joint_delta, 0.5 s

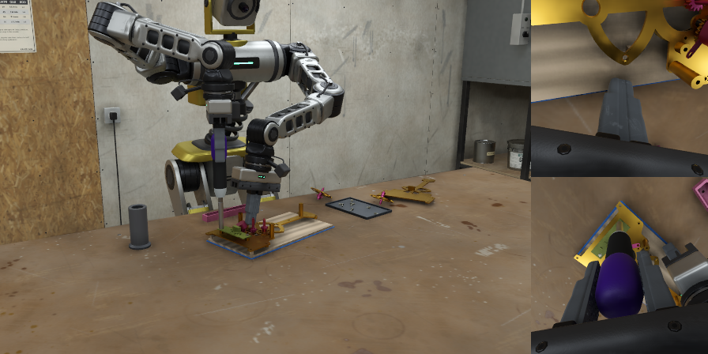R joints 119 40 -126 88 -69 75 149, 503 -244 196, 3 -2 -100, -94 34 -4, 34. L joints 71 -9 -92 58 -105 69 69, 455 -147 19, 7 -20 -98, -1 -98 20, 0. Torso joints 372. Base. Camera 1568 -701 450, -85 46 -25, 47 88 -1

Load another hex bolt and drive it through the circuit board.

R489499504477509503479466 L495496497489500497495500 B500500500
